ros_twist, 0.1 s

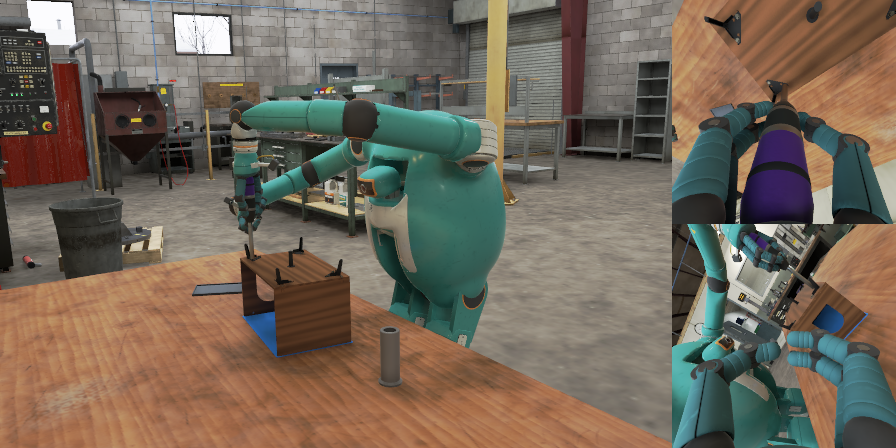R 379 -303 981, 17 99 0, 57 -10 -82, 6, tips 0 -12 129, 12 11 131, -12 11 130. L 510 -58 1052, 0 -5 -100, 72 70 -3, 20, tips 0 19 144, 12 -20 146, -12 -17 146. Base. Camera 1099 1338 1319, -51 -84 -20, -85 52 -3

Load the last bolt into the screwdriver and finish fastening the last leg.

right_twist: {linear: {x: 0.000, y: 0.000, z: 0.000}, angular: {x: 0.00, y: 0.00, z: 0.00}}
right_gripper: {position: 0.006}
right_thumb: {thumb_x: 0.000, thumb_y: 0.000, thumb_z: 0.000}
right_index: {index_x: 0.000, index_y: 0.000, index_z: 0.000}
right_middle: {middle_x: 0.000, middle_y: 0.000, middle_z: 0.000}
left_twist: {linear: {x: -0.003, y: -0.011, z: 0.000}, angular: {x: 0.02, y: -0.03, z: -0.62}}
left_gripper: {position: 0.006}
left_thumb: {thumb_x: 0.000, thumb_y: 0.000, thumb_z: 0.000}
left_index: {index_x: 0.000, index_y: 0.000, index_z: 0.000}
left_middle: {middle_x: 0.000, middle_y: 0.000, middle_z: 0.000}
cmd_vel: {linear: {x: 0.000, y: 0.000}, angular: {z: 0.00}}
